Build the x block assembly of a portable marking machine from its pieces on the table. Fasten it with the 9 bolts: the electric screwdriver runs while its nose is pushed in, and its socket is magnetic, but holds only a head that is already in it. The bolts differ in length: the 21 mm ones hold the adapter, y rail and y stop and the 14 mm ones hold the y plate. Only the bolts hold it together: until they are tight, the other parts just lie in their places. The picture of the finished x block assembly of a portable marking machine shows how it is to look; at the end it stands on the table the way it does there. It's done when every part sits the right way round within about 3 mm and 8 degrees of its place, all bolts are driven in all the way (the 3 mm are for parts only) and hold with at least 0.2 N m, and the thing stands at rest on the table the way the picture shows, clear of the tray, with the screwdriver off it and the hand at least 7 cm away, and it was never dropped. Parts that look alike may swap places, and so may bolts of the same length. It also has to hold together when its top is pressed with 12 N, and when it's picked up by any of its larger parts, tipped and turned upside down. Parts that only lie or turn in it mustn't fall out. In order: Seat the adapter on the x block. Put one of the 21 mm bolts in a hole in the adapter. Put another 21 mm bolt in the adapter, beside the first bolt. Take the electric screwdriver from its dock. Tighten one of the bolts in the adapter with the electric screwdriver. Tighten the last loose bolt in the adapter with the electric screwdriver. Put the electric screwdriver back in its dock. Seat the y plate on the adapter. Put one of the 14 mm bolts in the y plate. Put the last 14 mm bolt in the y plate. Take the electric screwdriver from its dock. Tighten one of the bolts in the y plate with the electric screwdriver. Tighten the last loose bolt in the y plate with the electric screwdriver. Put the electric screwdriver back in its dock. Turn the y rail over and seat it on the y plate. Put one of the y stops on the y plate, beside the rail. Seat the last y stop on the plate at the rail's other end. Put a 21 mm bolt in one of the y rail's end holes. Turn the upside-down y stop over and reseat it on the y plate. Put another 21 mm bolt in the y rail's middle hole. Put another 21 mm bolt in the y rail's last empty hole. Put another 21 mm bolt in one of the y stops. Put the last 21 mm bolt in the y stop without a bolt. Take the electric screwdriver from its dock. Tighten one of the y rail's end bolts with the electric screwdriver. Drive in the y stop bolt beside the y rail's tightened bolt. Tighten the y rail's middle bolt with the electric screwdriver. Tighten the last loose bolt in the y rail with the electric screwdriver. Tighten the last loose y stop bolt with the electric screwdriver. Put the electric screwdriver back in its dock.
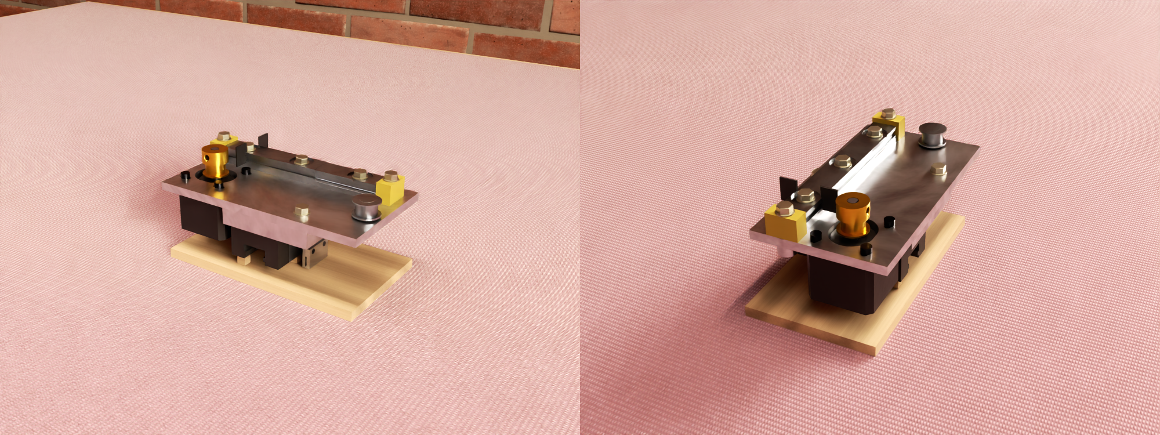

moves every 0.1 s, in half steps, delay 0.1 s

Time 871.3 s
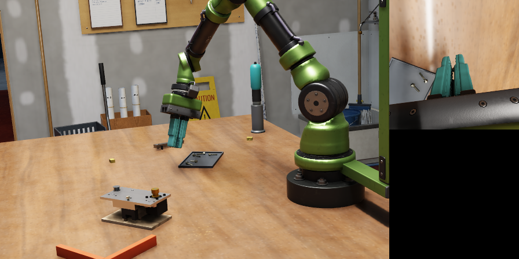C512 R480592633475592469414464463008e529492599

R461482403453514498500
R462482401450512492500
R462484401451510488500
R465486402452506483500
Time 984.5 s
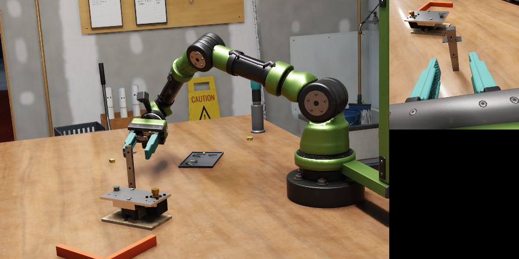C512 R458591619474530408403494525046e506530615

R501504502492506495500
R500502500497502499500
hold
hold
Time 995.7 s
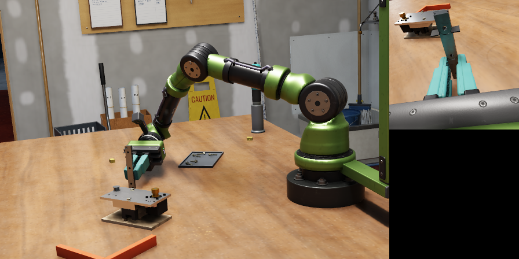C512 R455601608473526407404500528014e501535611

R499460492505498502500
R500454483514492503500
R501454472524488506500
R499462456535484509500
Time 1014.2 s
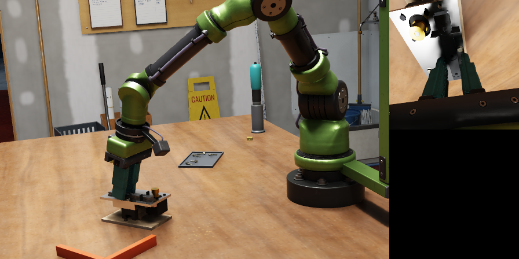C512 R456596554478597514447500415023e533498533

R503482501
R499470504500498500500
R498460511
R489458529498496501500
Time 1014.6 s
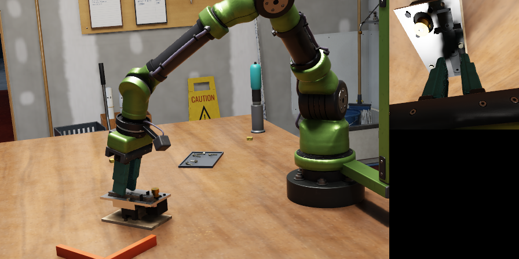C512 R457592555478597514447500415023e535497534

R481464547496492501500
R472476570496490501500
R468486582494488502500
R467494592495488504500
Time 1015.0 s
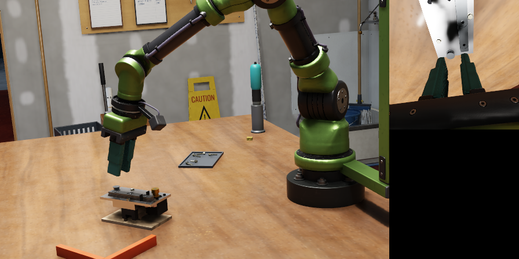C512 R453585564477597511451498413023e533493542

R466496595496486506509
R466500595496486506500
R466502595496488508500
R466504595498488507500
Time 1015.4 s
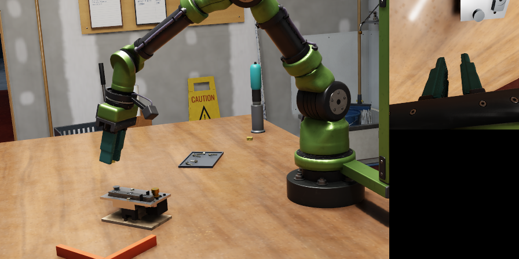C512 R446584584473596505460493408023e525493555

R468504594499488509500e462518554
R471508596499488509500
R475510596500488511500
R476512598502488510500
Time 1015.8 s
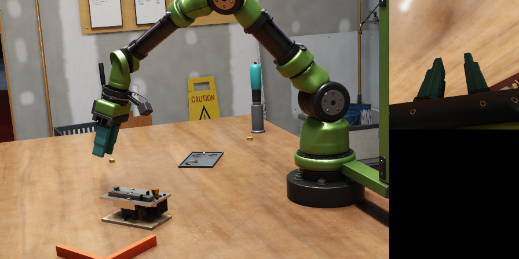C512 R439585604467594501469490405032e517496567

R475512596503488509500
R475514596504490511500
R477516595502490512500
R478518597504490511500
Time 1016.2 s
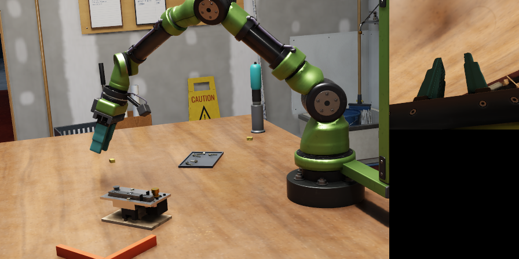C512 R433588625460592499478489403032e511502581

R478518597507490512500
R479520597507490512500
R482522598507490512500e488552566
R486524596509492512500
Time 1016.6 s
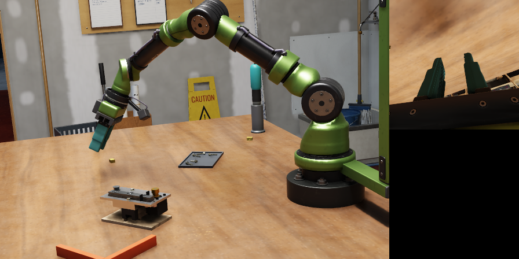C512 R428592646453588499486491401032e507511597

R490526595509492512500
R491530586509492512500
R491534575510494511500
R491532557507496508500
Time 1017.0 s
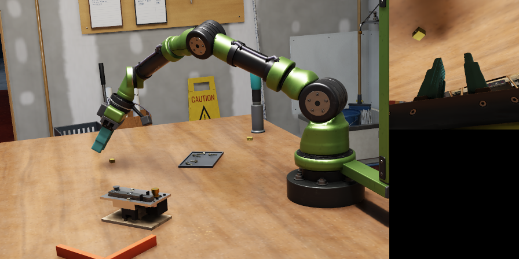C512 R426598666446584500494496400032e506523611

R493528539504498505500
R495522521
R496516508503500501500
R499508503
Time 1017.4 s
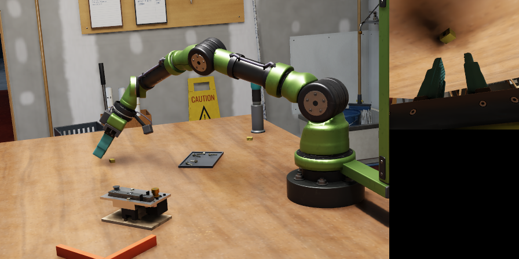C512 R424604675443582502496499400032e506533618

hold
hold
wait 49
R500498500498502501500
R501494502496504501500
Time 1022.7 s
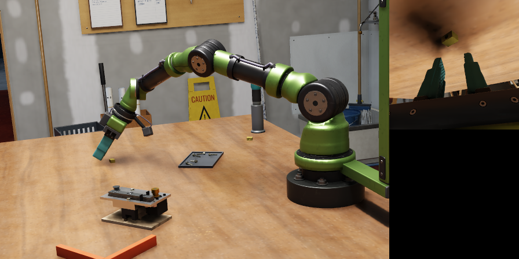C512 R424605675442582502496500400032e506534618

R503486501488510502500
R505478502480520503500
R510474503467532503500
R511474502455542504500
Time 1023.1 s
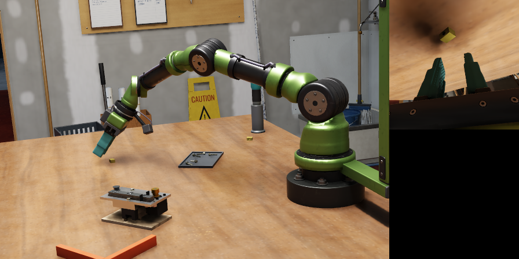C512 R425602675441581500488491401032e507533619

R513478502446548504500
R515482501444552503500
R516486503441554502500
R514488503439554501500
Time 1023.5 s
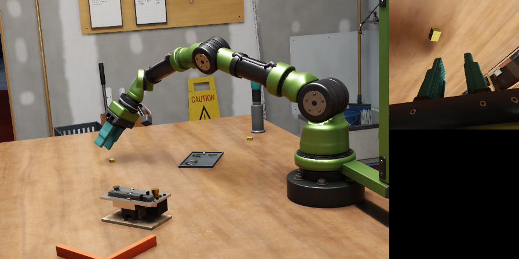C512 R427597676438578491457457420032e509532621

R516492503438552499500
R515494499437550497500
R515496501437550495500
R515498501436550493500
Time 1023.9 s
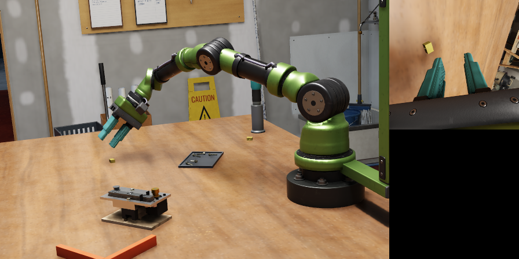C512 R431595676433572482434431469032e512534625

R517502500434548494500
R515504501433546492500
R515508501433544490500e503528514
R516510503434544488500
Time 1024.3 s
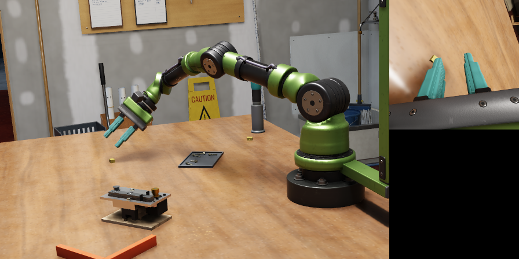C512 R434595676429565473430434527032e514537628

R515514501433542486500e502532510
R518516502431540486500e502538510
R515518501438536486500
R511518502447530487500
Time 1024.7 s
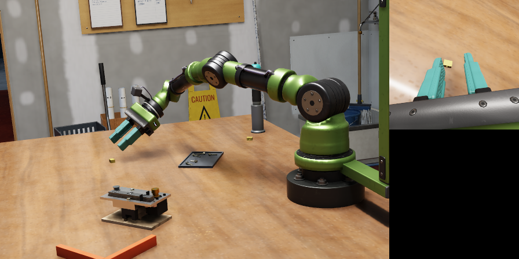C512 R438598677425556465441467573032e514544630

R509514501459522491500e503528508
R506510500470516494500
R502506499483508495500
hold
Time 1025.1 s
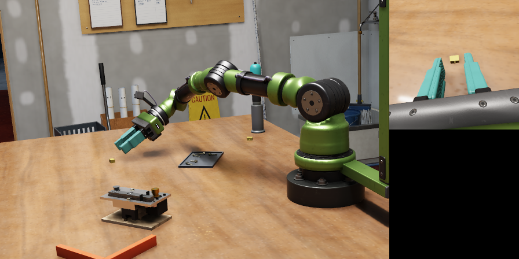C512 R440601677423550461453497588032e515549632

hold
hold
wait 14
R497500499
R492502496
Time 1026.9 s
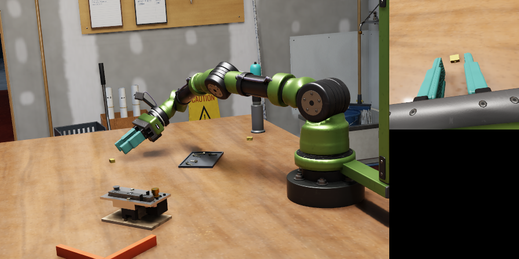C512 R440601677423550460454500589032e515550632

R487504492
R480506490500498500500
R476508487
R479514488
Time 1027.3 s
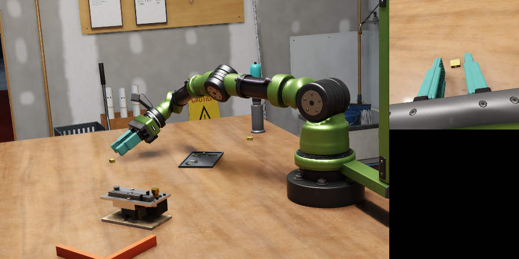C512 R436602676423550460454500589032e515552632

R481516490501498502500
R489516493
R495512498500500500500
R497510499
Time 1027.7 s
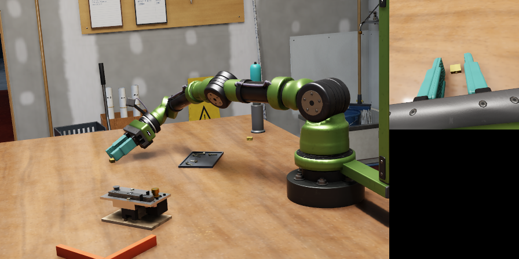C512 R433605674423549459453500588032e515556632

R498506501
hold
hold
R500500500500500500468
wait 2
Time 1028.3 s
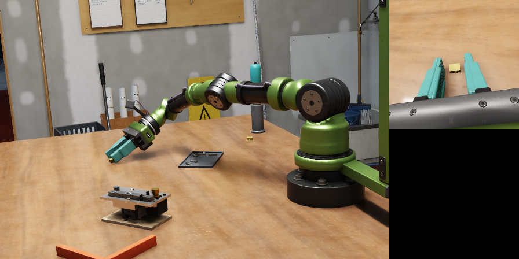C512 R433606674423550459453500588032e515557632

hold
hold
hold
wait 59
R500494500
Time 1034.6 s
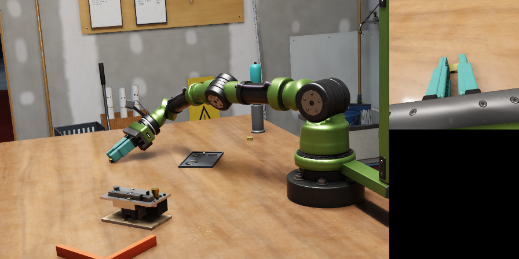C512 R433606673423550459453500588016e515557632

R500486500
R499472492499500496500
R498460482495500491500
R497454461490500484500
